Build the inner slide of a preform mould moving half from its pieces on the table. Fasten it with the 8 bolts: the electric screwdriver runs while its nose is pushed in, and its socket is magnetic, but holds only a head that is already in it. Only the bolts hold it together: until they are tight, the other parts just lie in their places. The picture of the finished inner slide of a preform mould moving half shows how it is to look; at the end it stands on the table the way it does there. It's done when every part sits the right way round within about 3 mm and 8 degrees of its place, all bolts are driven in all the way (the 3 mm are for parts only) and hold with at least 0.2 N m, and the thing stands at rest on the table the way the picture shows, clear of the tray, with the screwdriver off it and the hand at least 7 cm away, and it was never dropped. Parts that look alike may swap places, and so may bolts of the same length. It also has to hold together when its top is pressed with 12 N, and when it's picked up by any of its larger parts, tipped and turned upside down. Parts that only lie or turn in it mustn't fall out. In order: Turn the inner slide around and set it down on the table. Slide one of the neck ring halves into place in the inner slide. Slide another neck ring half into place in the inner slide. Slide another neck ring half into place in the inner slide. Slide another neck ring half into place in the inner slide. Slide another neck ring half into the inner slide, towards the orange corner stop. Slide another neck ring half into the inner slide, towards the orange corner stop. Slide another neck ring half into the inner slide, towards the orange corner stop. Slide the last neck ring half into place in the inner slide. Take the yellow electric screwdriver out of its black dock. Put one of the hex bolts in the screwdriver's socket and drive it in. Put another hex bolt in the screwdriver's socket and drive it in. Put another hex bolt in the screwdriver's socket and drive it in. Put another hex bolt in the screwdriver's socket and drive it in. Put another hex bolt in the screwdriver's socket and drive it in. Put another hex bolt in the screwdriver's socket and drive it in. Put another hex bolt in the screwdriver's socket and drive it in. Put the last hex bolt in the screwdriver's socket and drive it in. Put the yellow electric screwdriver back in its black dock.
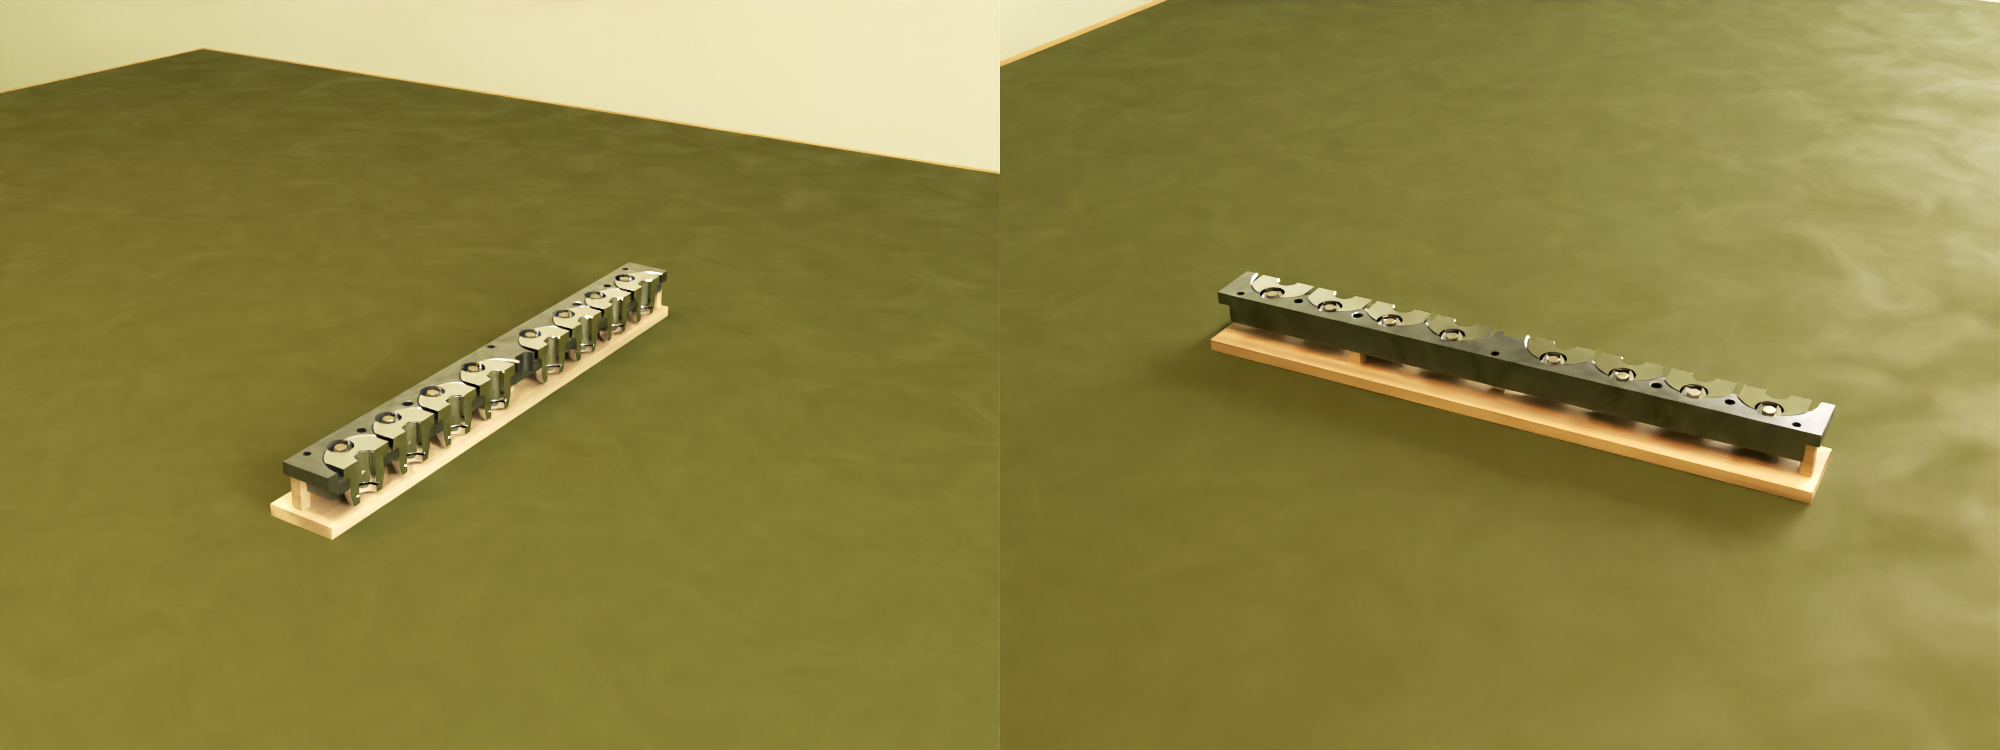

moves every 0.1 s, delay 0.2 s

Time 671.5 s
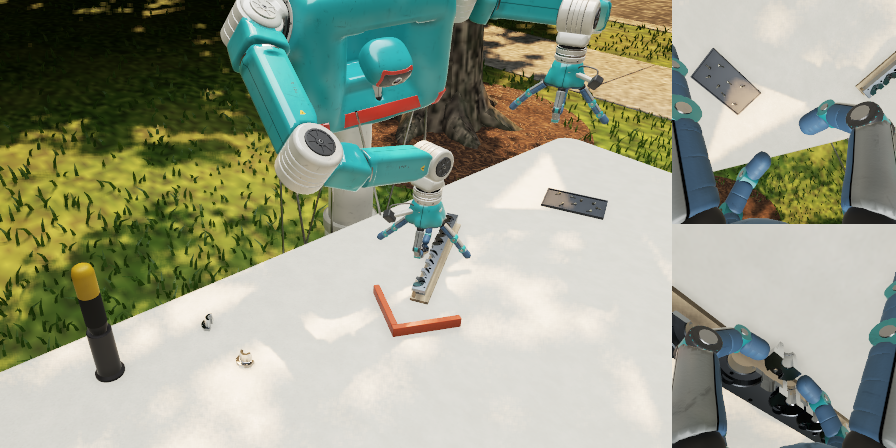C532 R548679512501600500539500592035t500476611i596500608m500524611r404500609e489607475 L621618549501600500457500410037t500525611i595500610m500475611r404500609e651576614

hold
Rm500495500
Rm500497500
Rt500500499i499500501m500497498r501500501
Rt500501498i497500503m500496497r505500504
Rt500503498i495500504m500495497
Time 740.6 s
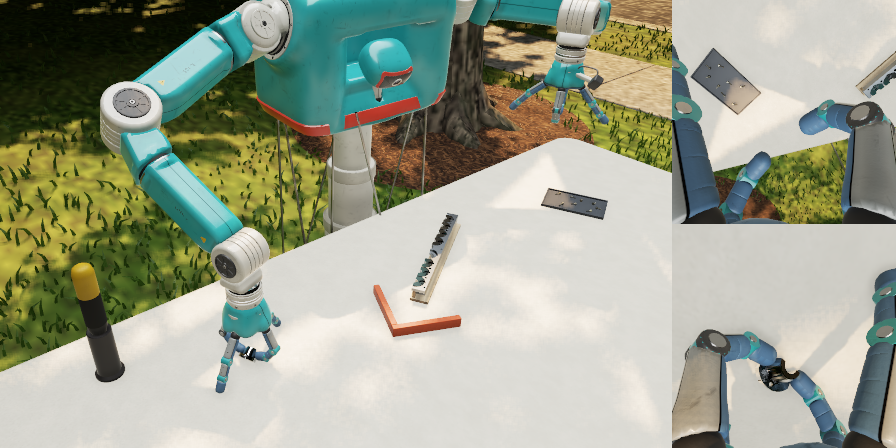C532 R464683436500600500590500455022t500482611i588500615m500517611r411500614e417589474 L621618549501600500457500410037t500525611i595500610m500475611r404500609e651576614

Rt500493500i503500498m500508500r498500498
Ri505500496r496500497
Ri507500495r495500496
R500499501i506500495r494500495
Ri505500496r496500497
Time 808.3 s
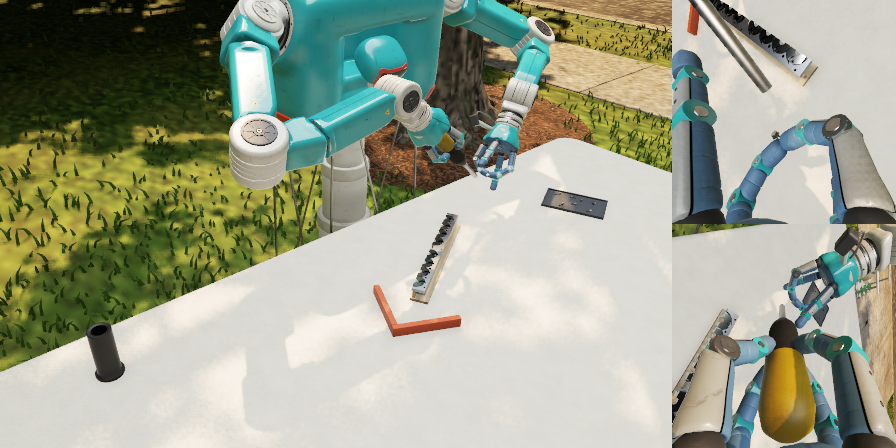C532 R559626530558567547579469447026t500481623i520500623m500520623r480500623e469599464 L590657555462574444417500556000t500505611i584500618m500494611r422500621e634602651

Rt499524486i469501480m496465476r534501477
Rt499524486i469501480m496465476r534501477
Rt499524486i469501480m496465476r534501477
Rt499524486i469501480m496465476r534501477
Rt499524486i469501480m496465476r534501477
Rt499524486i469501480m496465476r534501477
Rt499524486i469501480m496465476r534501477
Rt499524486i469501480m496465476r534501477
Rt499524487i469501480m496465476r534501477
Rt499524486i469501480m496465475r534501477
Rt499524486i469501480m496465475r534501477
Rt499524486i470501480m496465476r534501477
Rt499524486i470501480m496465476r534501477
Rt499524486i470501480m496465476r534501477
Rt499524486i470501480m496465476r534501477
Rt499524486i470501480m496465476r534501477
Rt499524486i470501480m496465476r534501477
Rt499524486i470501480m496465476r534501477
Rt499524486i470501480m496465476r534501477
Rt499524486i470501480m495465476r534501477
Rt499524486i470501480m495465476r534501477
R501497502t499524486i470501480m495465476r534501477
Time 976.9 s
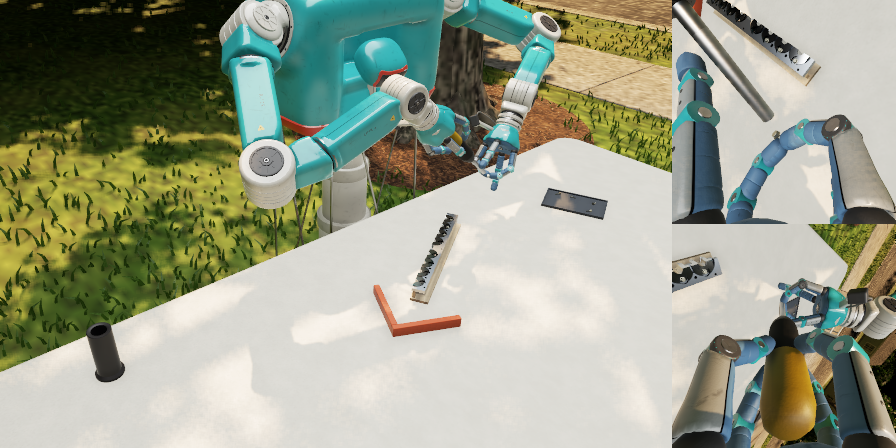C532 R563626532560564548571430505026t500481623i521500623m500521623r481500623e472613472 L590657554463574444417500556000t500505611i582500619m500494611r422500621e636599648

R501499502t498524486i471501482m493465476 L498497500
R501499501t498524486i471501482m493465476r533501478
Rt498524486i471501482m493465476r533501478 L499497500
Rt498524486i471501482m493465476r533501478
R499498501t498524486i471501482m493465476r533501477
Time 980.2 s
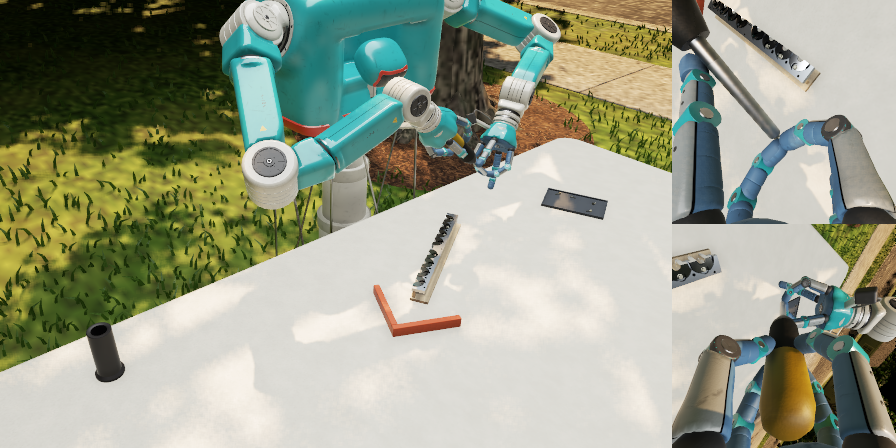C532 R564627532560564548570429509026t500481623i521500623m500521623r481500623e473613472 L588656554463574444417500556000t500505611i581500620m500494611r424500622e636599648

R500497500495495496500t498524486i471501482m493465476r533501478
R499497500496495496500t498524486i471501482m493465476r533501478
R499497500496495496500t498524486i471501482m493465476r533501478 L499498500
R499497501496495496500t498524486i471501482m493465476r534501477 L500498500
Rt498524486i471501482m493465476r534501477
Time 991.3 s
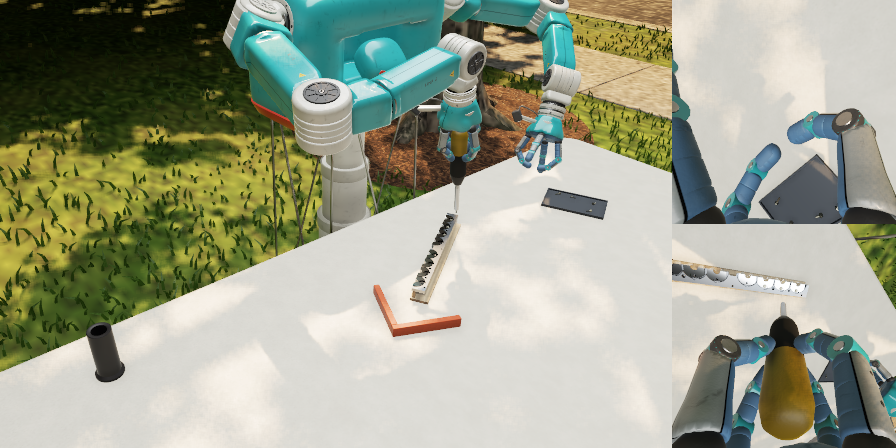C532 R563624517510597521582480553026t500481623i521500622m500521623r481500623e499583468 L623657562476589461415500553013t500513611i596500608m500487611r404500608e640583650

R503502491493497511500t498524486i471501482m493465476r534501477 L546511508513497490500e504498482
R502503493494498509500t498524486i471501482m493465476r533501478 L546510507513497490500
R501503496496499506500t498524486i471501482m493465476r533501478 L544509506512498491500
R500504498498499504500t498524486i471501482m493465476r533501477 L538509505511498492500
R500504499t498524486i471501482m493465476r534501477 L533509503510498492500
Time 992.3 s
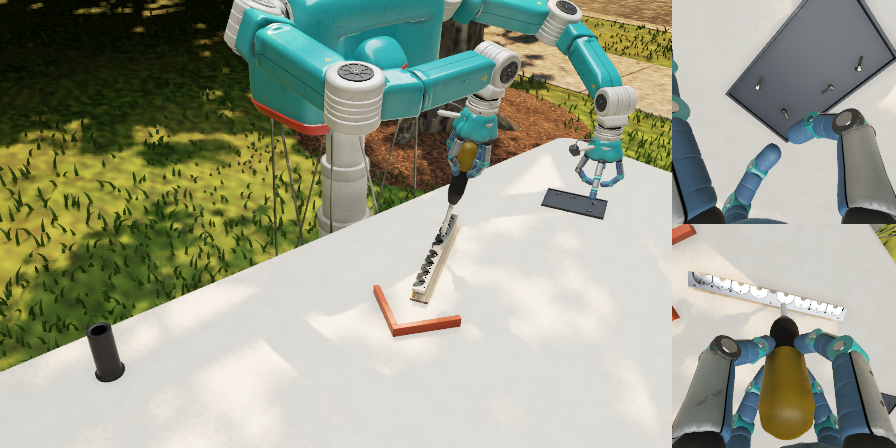C532 R564630511488599507581506559026t500481623i521500623m500521623r481500623e507580473 L664671568504600497412505547013t500513611i596500608m500487611r404500608e642588632

R500501501t498524486i471501482m493465476r534501477 L499508501
Rt498524486i471501482m493465476r534501477 L499503501
Rt498524486i471501482m493465476r533501478
Rt498524486i471501482m493465476r533501478
Rt498524486i471501482m493465476r533501477
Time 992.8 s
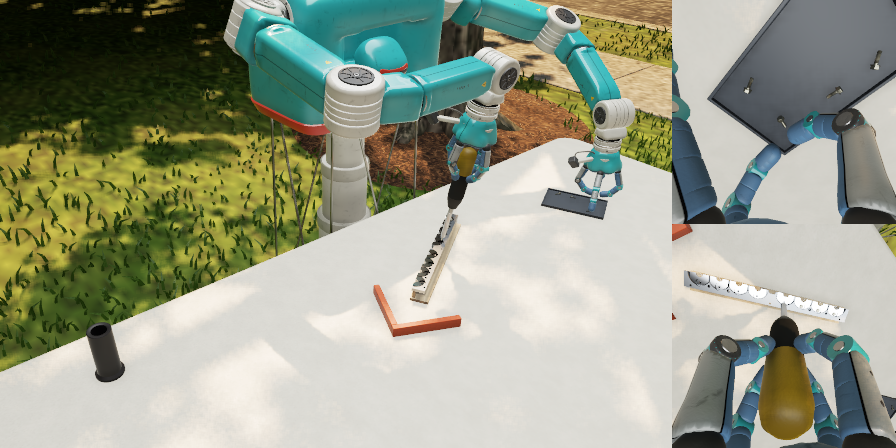C532 R564632512488599507581506559026t500481623i521500622m500521623r481500623e507581474 L664677569504600498412505547013t500513611i596500608m500487611r404500608e641591631

Rt498524486i471501482m493465476r534501477 L500498501
Rt498524486i471501482m493465476r534501477
Rt498524486i471501482m493465476r533501477
Rt498524486i471501482m493465476r533501478
Rt498524486i471501482m493465476r533501477
Rt498524486i471501482m493465476r534501477
Rt498524486i471501482m493465476r534501477
Rt498524486i471501482m493465476r533501477
Rt498524486i471501482m493465476r533501478
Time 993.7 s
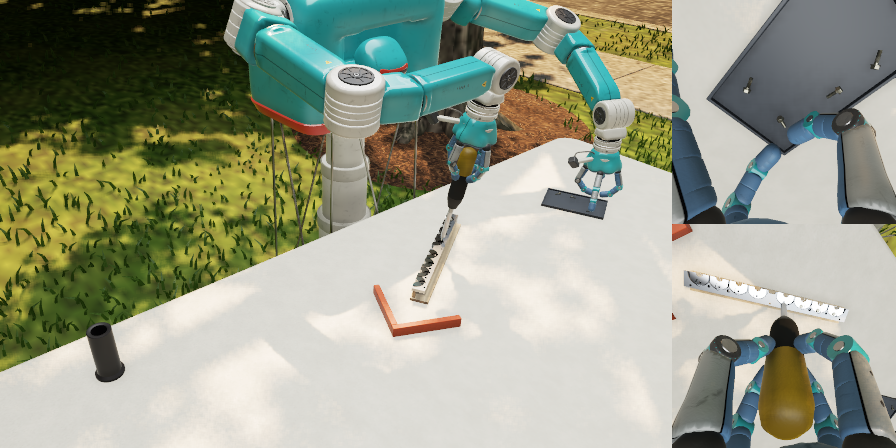C532 R564632512488599507581506559026t500481623i521500623m500521623r481500623e507581474 L664677569504600498412505547013t500513611i596500608m500487611r404500608e641591631

Rt498524486i471501482m493465476r533501477
Rt498524486i471501482m493465476r534501477
Rt498524486i471501482m493465476r534501477
Rt498524486i471501482m493465476r533501477
Rt498524486i471501482m493465476r533501478
Rt498524486i471501482m493465476r533501477
Rt498524486i471501482m493465476r534501477
R499498501t498524486i471501482m493465476r534501477
R498501502t498524486i471501482m493465476r533501477
R498502502t498524486i471501482m493465476r533501478
R498501502t498524486i471501482m493465476r533501478
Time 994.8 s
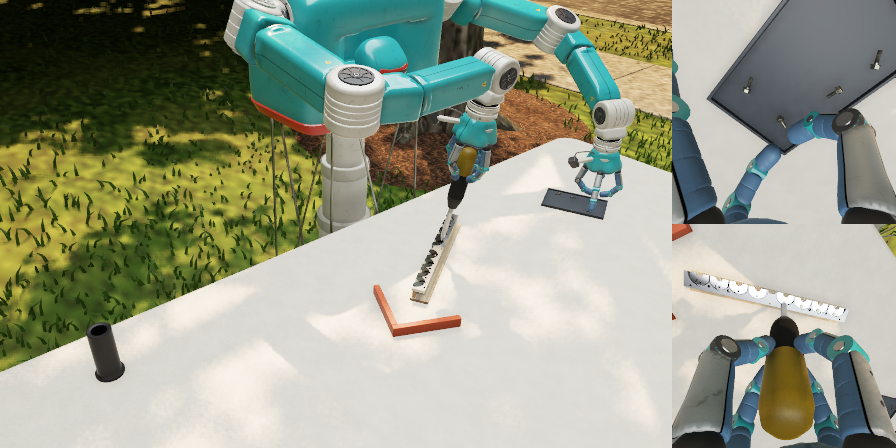C532 R564632512488599507581506559026t500481623i521500622m500521623r481500623e507582474 L664677569504600498412505547013t500513611i596500608m500487611r404500608e641591631

R499500501t498524486i471501482m493465476r534501477
R499499501t498524486i471501482m493465476r534501477
R499499501t498524486i471501482m493465476r534501477
R499499501t498524486i471501482m493465476r533501478
R500499501t498524486i471501482m493465476r533501478
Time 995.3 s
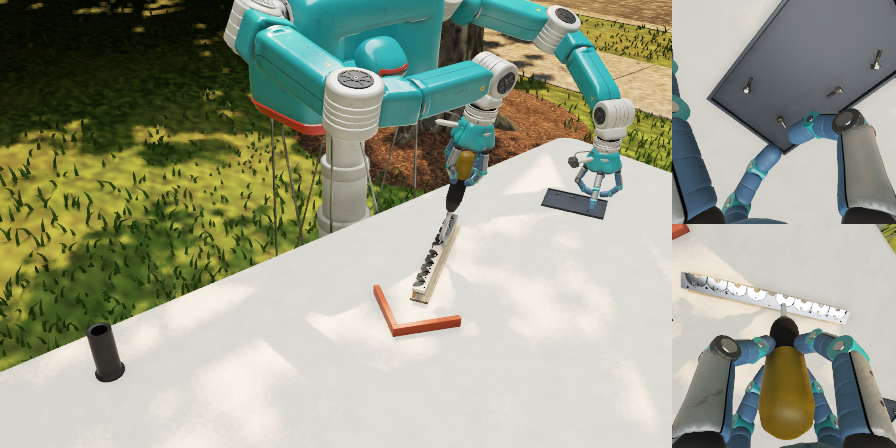C532 R564634512488599507581506559026t500481623i521500622m500521623r481500623e507583474 L664677569504600498412505547013t500513611i596500608m500487611r404500608e641591631

R499498501t498524486i471501482m493465476r533501478
Rt498524486i471501482m493465476r534501477
Rt498524486i471501482m493465476r534501477
Rt498524486i471501482m493465476r533501478
Rt498524486i471501482m493465476r533501478
Rt498524486i471501482m493465476r533501478
Rt498524486i471501482m493465476r534501477
Rt498524486i471501482m493465476r534501477
R500497500t498524486i471501482m493465476r533501478
R501497500t498524486i471501482m493465476r533501478
R501498500t498524486i471501482m493465476r533501477
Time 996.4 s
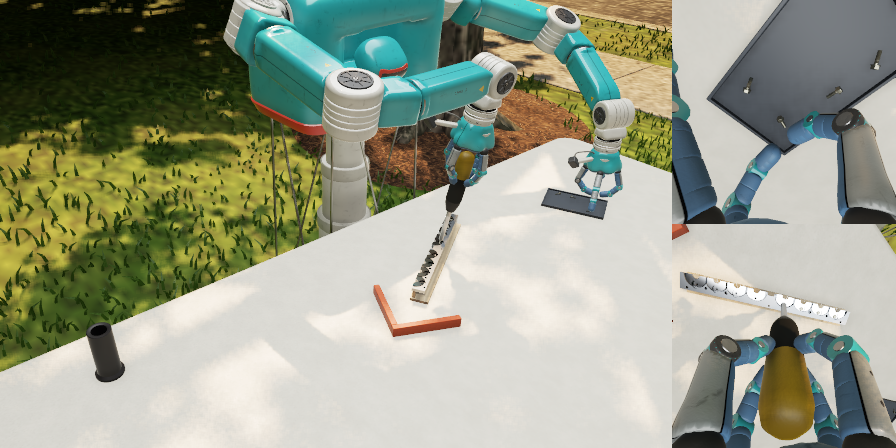C532 R564634512488599507581506559026t500481623i521500622m500521623r481500623e507583474 L664677569504600498412505547013t500513611i596500608m500487611r404500608e641591631

Rt498524486i471501482m493465476r534501477
R501497500t498524486i471501482m493465476r534501477
Rt498524486i471501482m493465476r534501477
R501498500t498524486i471501482m493465476r533501478
Rt498524486i471501482m493465476r533501477
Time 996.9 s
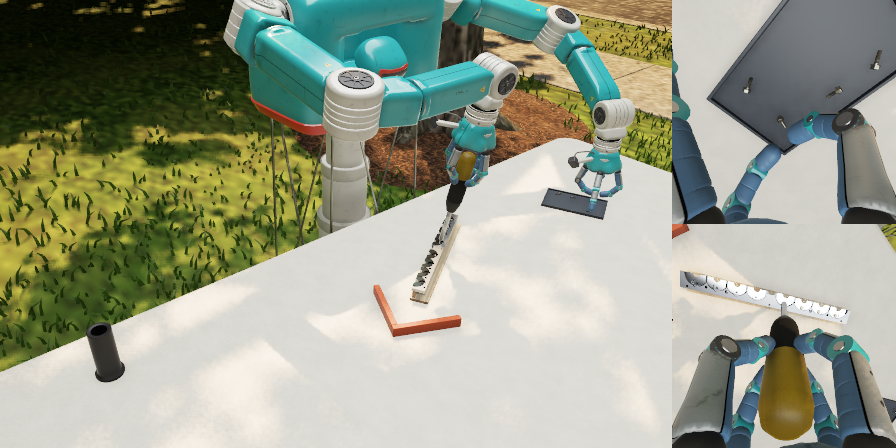C532 R564634512488599507581506559026t500481623i521500622m500521623r481500623e507583474 L664677569504600498412505547013t500513611i596500608m500487611r404500608e641591631

R499498501t498524486i471501482m493465476r534501477
R498497502499500498500t498524486i471501482m493465476r534501477
R497497503498500497500t498524486i471501482m493465476r534501477
R495497504498500496500t498524486i471501482m493465476r533501477
R492497504497500495500t498524486i471501482m493465476r534501477
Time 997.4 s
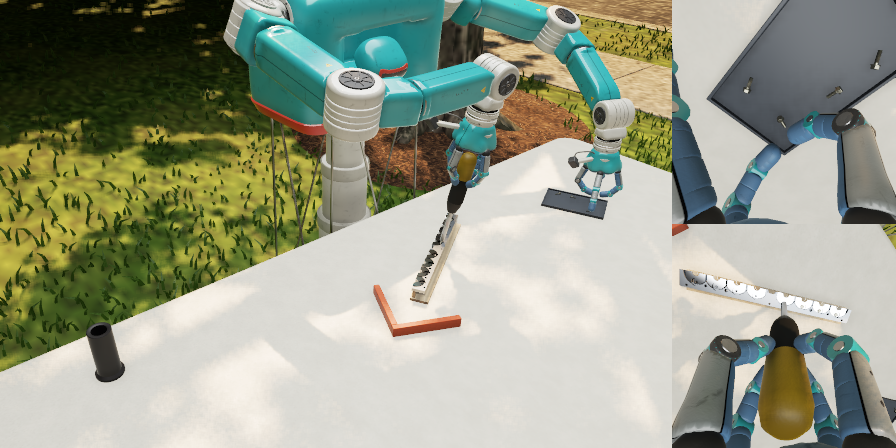C532 R564635512489599506581505559026t500481623i521500622m500521623r481500623e507583474 L664677569504600498412505547013t500513611i596500608m500487611r404500608e641591631

R490497505497500494500t498524486i471501482m493465476r534501477
R490497505497500493500t498524486i471501482m493465476r534501477
R492498505498500494500t498524486i471501482m493465476r534501477
R494498503498500497500t498524486i471501482m493465476r534501477
R497498502499500498500t498524486i471501482m493465476r534501476
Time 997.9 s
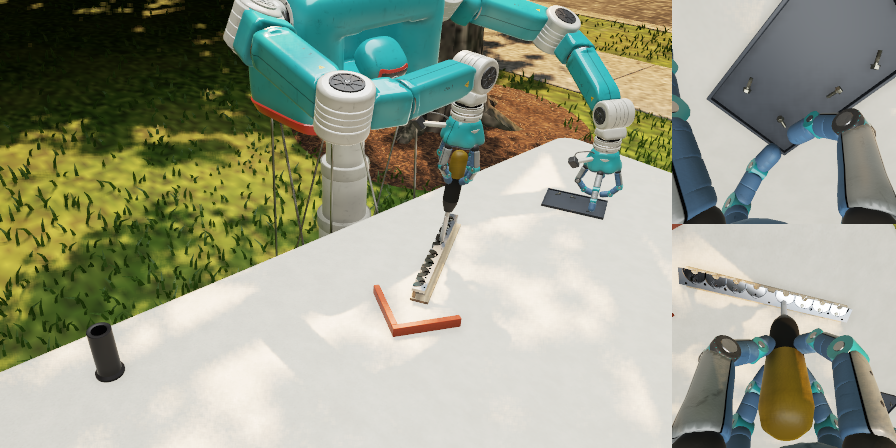C532 R560635514500600501581500559026t500481623i521500622m500521623r481500623e502583471 L664677569504600498412505547013t500513611i596500608m500487611r404500608e641591631

Rt498524486i471501482m493465476r534501476
R499498501t498524486i471501483m493465476r534501477
Rt498524486i471501482m493465476r534501477
Rt498524486i471501482m493465476r534501477
R500498501t498524486i471501482m493465476r534501476
Rt498524486i471501482m493465476r534501476
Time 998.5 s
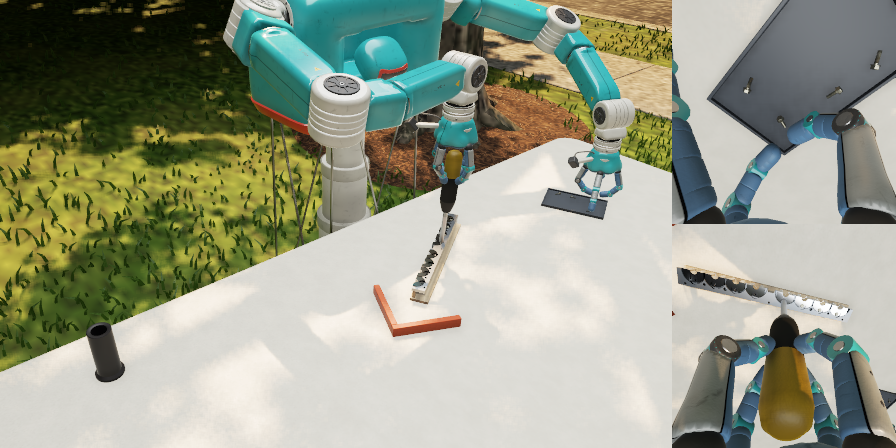C532 R560635515502600500581498559026t500481623i521500622m500521623r481500623e501584470 L664677569504600498412505547013t500513611i596500608m500487611r404500608e641591631

Rt498524486i471501482m493465476r534501477
Rt498524486i471501482m493465476r534501477
Rt498524486i471501482m493465476r534501477
Rt498524486i471501483m493465476r534501477
Rt498524486i471501483m493465476r534501477e498521505
Rt498524486i471501483m493465476r534501477
Rt498524486i471501482m493465476r534501476
R499498500t498524486i471501482m493465476r534501476
Rt498524486i471501482m493465476r534501476
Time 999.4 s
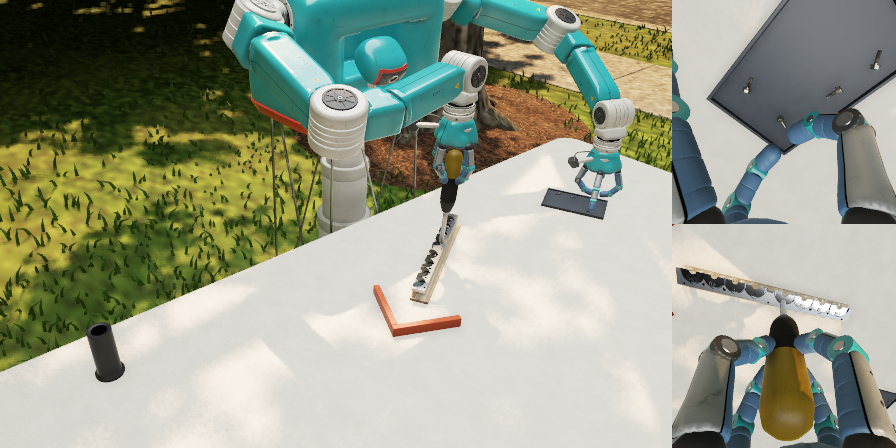C532 R560635515502600500581498559026t500481623i521500622m500521623r481500623e501589472 L664677569504600498412505547013t500513611i596500608m500487611r404500608e641591631

Rt498524486i471501482m493465475r534501476
Rt498524486i471501483m493465476r534501477
Rt498524486i471501483m493465476r534501477
Rt498523486i471501482m493465476r534501476
Rt498523486i471501482m493465476r534501476
Rt498524486i471501482m493465476r534501476
Rt498524486i471501482m493465475r534501476
R500498501t498523486i471501482m493465475r534501476
Rt498523486i471501482m493465475r534501476
R500498502t498523486i471501482m493465475r534501476
R500498502t498523486i471501482m493465475r534501476
R500497502t498523486i471501482m493465475r534501476
R500497502t498523486i471501482m493465475r534501476
R500498502t498523486i471501482m493465475r534501476
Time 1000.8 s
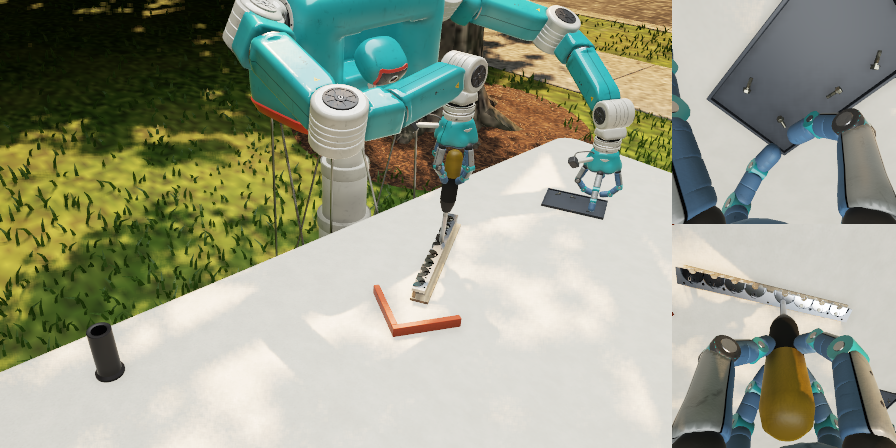C532 R560635515502600500581498559026t500481623i521500622m500521623r481500623e501589472 L664677569504600498412505547013t500513611i596500608m500487611r404500608e641591631

Rt498523486i471501482m493465475r534501476
Rt498523486i471501482m493465475r534501476
R499498499t498523486i471501482m493465475r534501476
Rt498523487i471502483m493465476r534501477
R499497499t498523487i471502483m493465476r534501477
R499497499t498523486i471502482m493465475r534501476
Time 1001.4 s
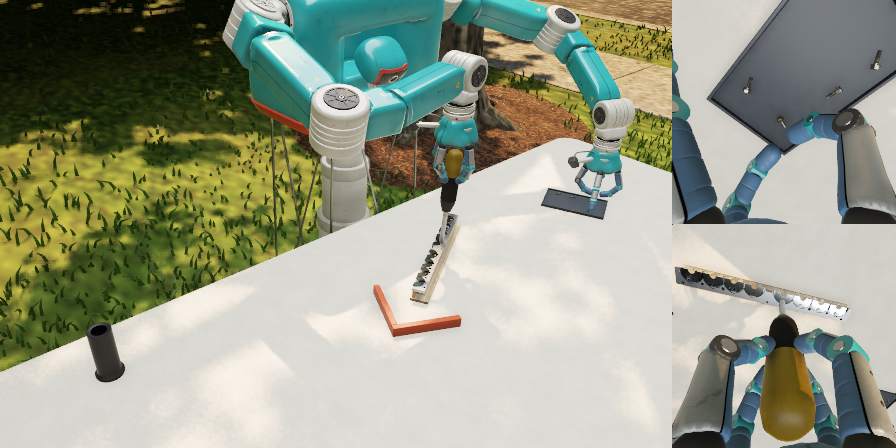C532 R560635515502600500581498559026t500481623i521500622m500521623r481500623e501589472 L664677569504600498412505547013t500513611i596500608m500487611r404500608e641591631

Rt498523486i471502482m493465475r534501476
Rt498523486i471502482m493465475r534501476
Rt498523486i471502482m493465475r534501476
Rt498523486i471502482m493465475r534501476
Rt498523486i471502482m493465475r534501476
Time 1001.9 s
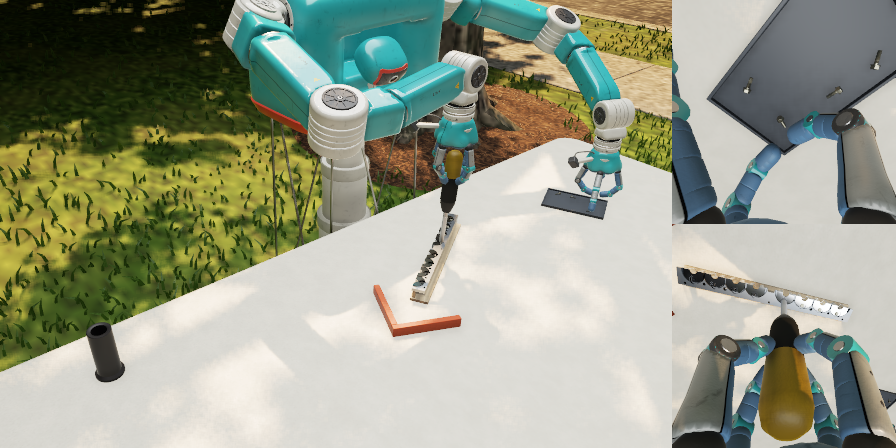C532 R560635514502600500581498559026t500481623i521500622m500521623r481500623e501589472 L664677569504600498412505547013t500513611i596500608m500487611r404500608e641591631

Rt498523486i471502482m493465475r534501476
Rt498523486i471502482m493465475r534501476
Rt498523486i471502482m493465475r534501476
Rt498523486i471502482m493465475r534501476
Rt498523486i471502482m493465475r534501476
Rt498523486i471502482m493465475r534501476
Rt498523486i471502482m493465475r534501476
Rt498523486i471502482m493465475r534501476
Rt498523486i471502482m493465475r534501476
Rt498523486i471502482m493465475r534501476
Rt498523486i471502482m493465475r534501476
Rt498523486i471502482m493465475r534501476
Rt498523486i471502482m493465475r534501476
R499498501t498523486i471502482m493465475r534501476
R500498502t498523486i471502482m493465475r534501476
R500498503t498523486i471502482m493465475r534501476
Rt498523486i471502482m493465475r534501476
R500498502t498523486i471502482m493465475r534501476
R500498502t498523486i471502482m493465475r534501476
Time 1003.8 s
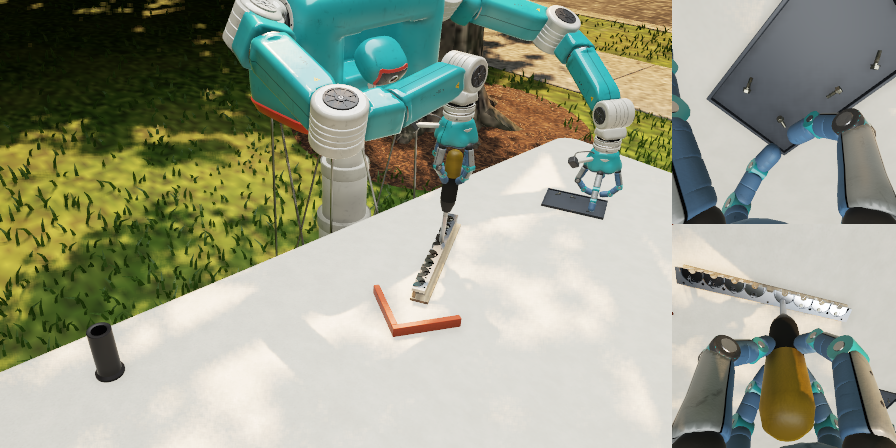C532 R560635515502600500581498559026t500481623i521500622m500521623r481500623e501589472 L664677569504600498412505547013t500513611i596500608m500487611r404500608e641591631

R500498502t498523486i471502482m493465475r534501476
Rt498523487i471502483m493465476r534501477
R499497500t498523487i471502482m493465475r534501476
R498497498t498523487i471502482m493465475r534501476
R498498498t498523487i471502482m493465475r534501476
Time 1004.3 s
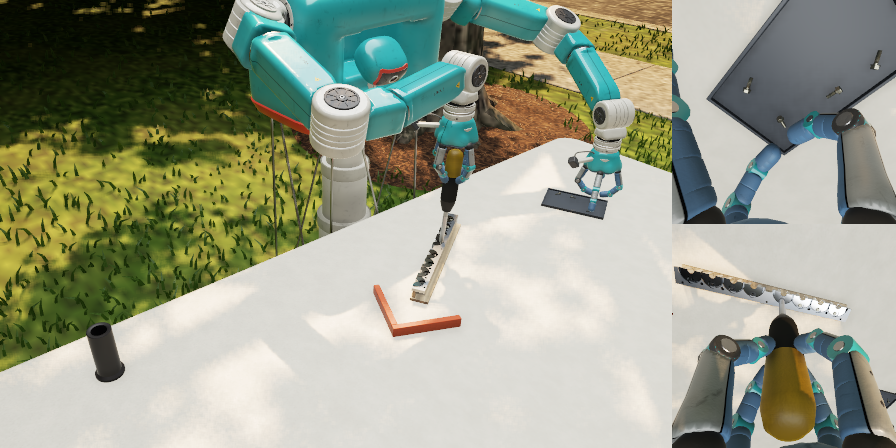C532 R560635515502600500581499559026t500481623i521500623m500521623r481500623e502589472 L664677569504600498412505547013t500513611i596500608m500487611r404500608e641591631

R499498499t498523487i471502482m493465475r534501476
Rt498523487i471502483m493465476r534501476
Rt498523487i471502483m493465476r534501476
Rt498523487i471502483m493465476r534501476
Rt498523487i471502483m493465476r534501476
Rt498523487i471502483m493465476r534501476e500506502
Rt498523487i471502483m493465476r534501476
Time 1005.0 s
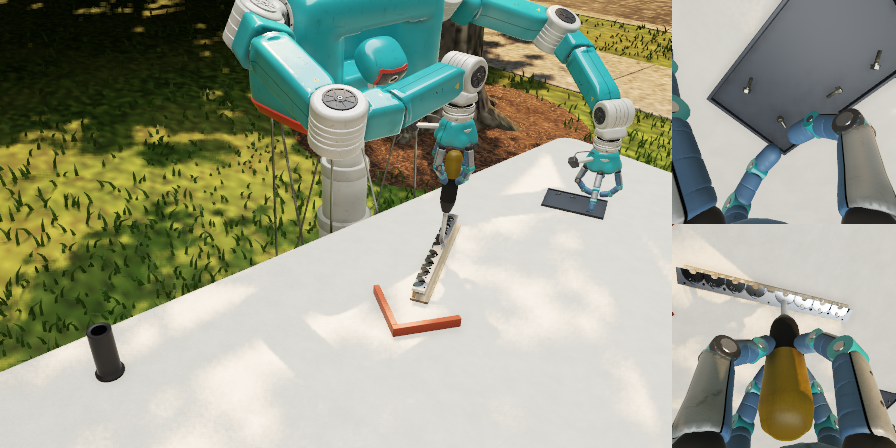C532 R559635515502600500581498559026t500481623i521500622m500521623r481500623e501589472 L664677569504600498412505547013t500513611i596500608m500487611r404500608e641591631

Rt498523487i471502482m493465475r534501476
Rt498523487i471502483m493465476r534501476
Rt498523487i471502483m493465476r534501476
Rt498523487i471502483m493465476r534501476
Rt498523487i471502483m493465476r534501476
Rt498523487i471502483m493465476r534501476
Rt498523487i471502483m493465476r534501476
Rt498523487i471502483m493465476r534501476
Rt498523487i471502483m493465476r534501476
Rt498523487i471502483m493465476r534501476
Rt498523487i471502483m493465476r534501476
R499499500t498523487i471502482m493465475r534501476
R499501500t498523487i471502482m493465475r534501476
R499502501t498523487i471502482m493465475r534501476
R499502501t498523487i471502483m493465476r534502477
Rt498523487i472502483m493465476r534502477
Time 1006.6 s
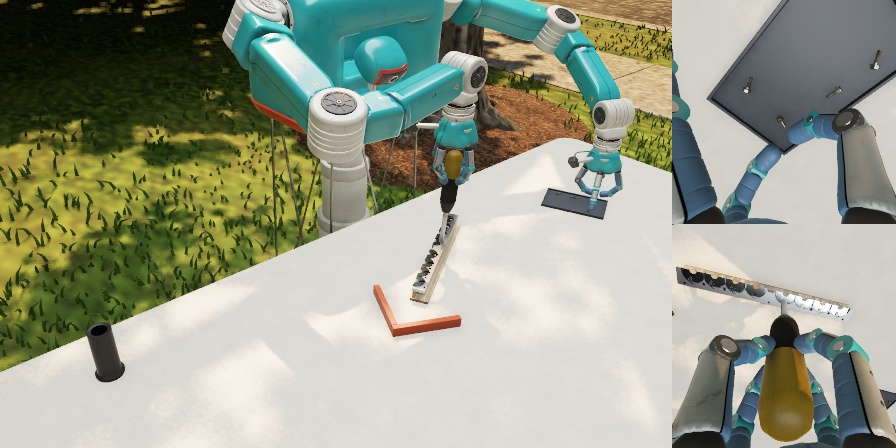C532 R559636514502600500581498559026t500481623i521500622m500521623r481500623e501591472 L664677569504600498412505547013t500513611i596500608m500487611r404500608e641591631

R499502500t498523487i472502483m493465476r534502477
Rt498523487i472502482m493465475r534502476
R498502501t498523487i472502482m493465475r534502476
R498502501t498523487i472502483m493465476r534502477
R498503501t498523487i472502483m493465476r534502477
